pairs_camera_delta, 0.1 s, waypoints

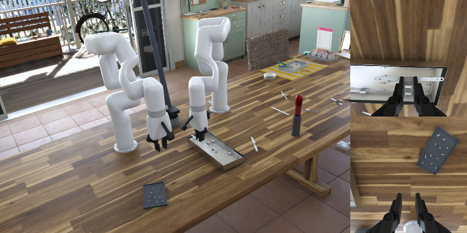R -63 122 1411, 9 89 46, -83 32 -46, 27. L 126 96 1625, 10 89 45, -52 -34 79, 17. Camera 920, -8 -88 -46

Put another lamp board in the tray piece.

R: position x=+0 y=-1 z=+0 | L: position x=-1 y=+8 z=+3 rotation rx=+0.3 ry=+1.0 rz=+0.1 grip=-8
